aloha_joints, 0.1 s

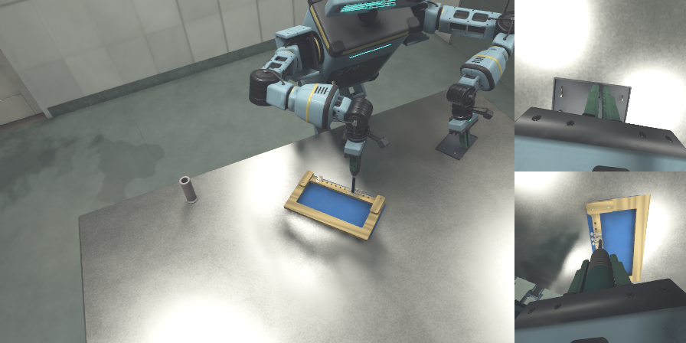R joints 143 44 -109 94 106 -86 0, 552 -260 190, 1 1 -100, 72 -69 0, 36. L joints 126 44 -114 114 64 -72 99, 522 225 29, 31 12 -94, 36 -93 0, 8. Torso joints 349. Base. Camera 1320 -745 1197, -65 14 -75, 33 93 -12
[2.207, 0.760, -1.987, 1.996, 1.121, -1.258, 1.725, 0.07, 2.502, 0.775, -1.896, 1.634, 1.848, -1.493, 0.001, 0.33, 0.349, 0.000, 0.000, 0.000]

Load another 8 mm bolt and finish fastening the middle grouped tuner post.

[2.193, 0.756, -1.990, 1.992, 1.106, -1.252, 1.732, 0.08, 2.499, 0.775, -1.895, 1.636, 1.845, -1.489, 0.004, 0.00, 0.349, 0.000, 0.000, 0.000]
